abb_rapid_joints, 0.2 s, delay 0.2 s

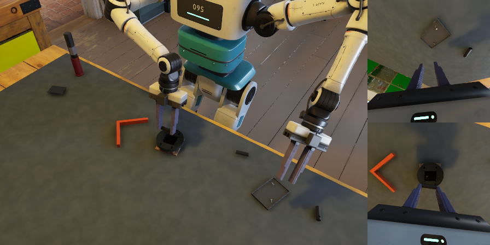R joints 98 -3 -108 82 -92 69 -100, 467 94 109, 21 6 -98, -12 99 3, 48. L joints 3 122 -48 113 -49 2 -162, 422 543 142, 63 2 -77, -49 78 -38, 34. Torso joints 346. Base. Camera 1030 609 930, -55 -42 -72, -61 79 0
T_ROB_R: MoveAbsJ [97.5,-3.3,-107.7,82.0,-91.8,69.0,-100.3], vmax, fine, tool0;
T_ROB_R: g_MoveTo 48.5;
T_ROB_L: MoveAbsJ [2.7,122.2,-47.7,113.2,-48.8,1.6,-161.7], vmax, fine, tool0;
T_ROB_L: g_MoveTo 34.0;
Set_torso [346.1];
Set_base [0.0,0.0,0.0];

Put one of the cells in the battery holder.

T_ROB_R: MoveAbsJ [94.2,-10.5,-111.8,74.4,-94.0,70.2,-109.0], vmax, fine, tool0;
T_ROB_R: g_MoveTo 38.7;
T_ROB_L: MoveAbsJ [7.6,117.6,-49.1,100.3,-67.6,21.7,-159.5], vmax, fine, tool0;
Set_base [-0.1,0.1,0.0];
